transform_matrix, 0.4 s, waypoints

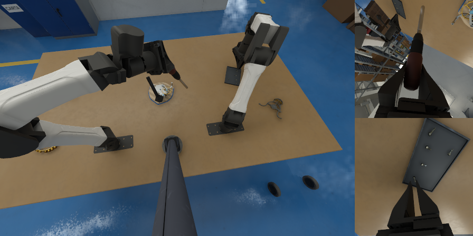R 433 -502 36, -1 0 -100, -15 99 0, 11. L 275 -33 257, 64 -66 -39, 50 75 -44, 34. Camera -103 -9 621, 38 -6 -92, -15 -99 0
right matrix: -0.989 -0.149 -0.005 0.433 -0.149 0.989 -0.004 -0.502 0.006 -0.003 -1.000 0.036; gripper: 0.011
left matrix: -0.581 0.502 0.641 0.275 -0.082 0.747 -0.660 -0.033 -0.810 -0.436 -0.392 0.257; gripper: 0.034

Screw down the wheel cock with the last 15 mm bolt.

right matrix: -0.988 -0.156 0.001 0.438 -0.156 0.988 -0.007 -0.500 0.000 -0.007 -1.000 0.042
left matrix: -0.581 0.503 0.640 0.275 -0.083 0.746 -0.661 -0.033 -0.810 -0.437 -0.391 0.256; gripper: 0.024
